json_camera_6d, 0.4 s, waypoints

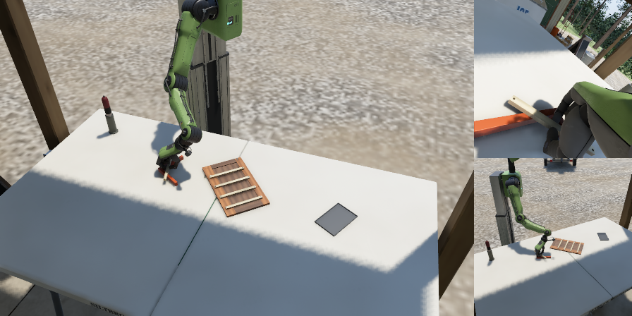R -307 48 1770, -7 75 66, -100 -10 0, 1, tips 18 35 106, 19 56 108, 7 44 65, -10 42 57. Base. Camera 1197, -1 -76 -65
{"arm": {"position": [-0.307, 0.048, 1.770], "rotation": [-0.064, 0.652, -0.756, -0.995, -0.098, 0.000], "gripper": 0.001, "thumb": [0.018, 0.035, 0.106], "index": [0.019, 0.056, 0.108], "middle": [0.007, 0.044, 0.065], "ring": [-0.010, 0.042, 0.057]}, "base": [0.000, 0.000, 0.000]}

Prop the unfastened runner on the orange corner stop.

{"arm": {"position": [-0.307, 0.048, 1.770], "rotation": [-0.064, 0.651, -0.756, -0.994, -0.105, -0.007], "gripper": 0.005, "thumb": [0.018, 0.032, 0.106], "index": [0.018, 0.061, 0.108], "middle": [0.007, 0.044, 0.067], "ring": [-0.010, 0.042, 0.059]}, "base": [0.000, 0.000, 0.000]}
